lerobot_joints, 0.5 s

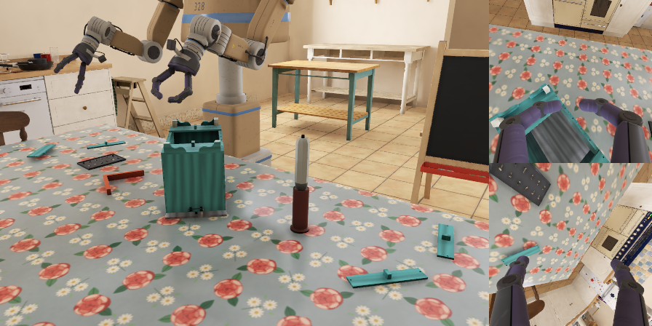R joints 22 7 10 99 -50 -75 15, 546 -300 300, 67 3 -74, 65 46 61, 126, tips 0 -75 146, 0 73 147. L joints 28 -7 10 89 6 -74 83, 593 287 297, 67 -4 -74, 10 -98 15, 24, tips 0 20 130, 0 -20 131. Torso joints 678. Base. Camera 1266 1127 494, -72 -61 -33, -64 77 -1
{"right_j1.pos": 22.3, "right_j2.pos": 7.1, "right_j3.pos": 9.7, "right_j4.pos": 98.7, "right_j5.pos": -50.4, "right_j6.pos": -74.7, "right_j7.pos": 15.1, "right_grip.pos": 100, "right_thumb_x.pos": 0.0, "right_thumb_y.pos": -74.8, "right_thumb_z.pos": 146.2, "right_index_x.pos": 0.0, "right_index_y.pos": 73.3, "right_index_z.pos": 146.8, "left_j1.pos": 27.9, "left_j2.pos": -7.0, "left_j3.pos": 9.8, "left_j4.pos": 88.6, "left_j5.pos": 6.2, "left_j6.pos": -73.8, "left_j7.pos": 82.8, "left_grip.pos": 19, "left_thumb_x.pos": 0.0, "left_thumb_y.pos": 20.4, "left_thumb_z.pos": 130.2, "left_index_x.pos": 0.0, "left_index_y.pos": -20.1, "left_index_z.pos": 130.6, "t1.pos": 677.8, "forward.pos": 0.0, "left.pos": 0.0, "turn_left.pos": 0.0}

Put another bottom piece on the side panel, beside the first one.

{"right_j1.pos": 22.3, "right_j2.pos": 6.4, "right_j3.pos": 10.7, "right_j4.pos": 93.9, "right_j5.pos": -48.1, "right_j6.pos": -75.9, "right_j7.pos": 16.7, "right_grip.pos": 82, "right_thumb_x.pos": 0.0, "right_thumb_y.pos": -60.0, "right_thumb_z.pos": 146.1, "right_index_x.pos": 0.0, "right_index_y.pos": 56.7, "right_index_z.pos": 146.5, "left_j1.pos": 27.9, "left_j2.pos": -7.0, "left_j3.pos": 9.8, "left_j4.pos": 88.6, "left_j5.pos": 6.2, "left_j6.pos": -73.8, "left_j7.pos": 82.8, "left_grip.pos": 19, "left_thumb_x.pos": 0.0, "left_thumb_y.pos": 20.2, "left_thumb_z.pos": 130.1, "left_index_x.pos": 0.0, "left_index_y.pos": -20.8, "left_index_z.pos": 130.9, "t1.pos": 677.8, "forward.pos": 0.0, "left.pos": -0.1, "turn_left.pos": 0.0}
